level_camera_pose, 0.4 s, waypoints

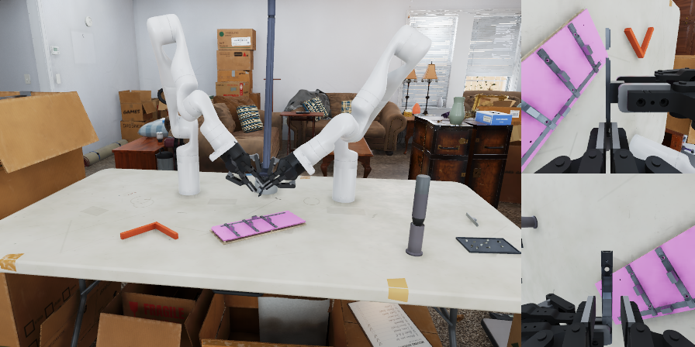R -18 371 1172, 61 79 -8, -78 61 11, 24. L 26 382 1207, -78 62 11, -61 -79 8, 3. Camera 542, 0 28 96, 100 0 0
R496593543561579492422561511024 L507596552422562511439421508003

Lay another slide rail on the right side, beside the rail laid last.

R496593543562578492422562511000 L507595552422562511439421508000
